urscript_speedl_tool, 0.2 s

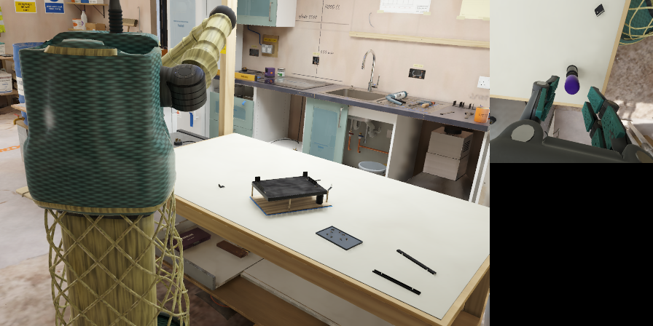R -434 559 2122, -2 100 3, -79 0 -62, 53. Base. Camera 800, 1 34 94, 100 -4 0

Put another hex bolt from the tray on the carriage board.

speedl(in_tool([0.001, 0.000, -0.027, 0.00, 0.00, 0.00]), a=5)
rq_move(134)
set_base([0.000, 0.000, 0.00])
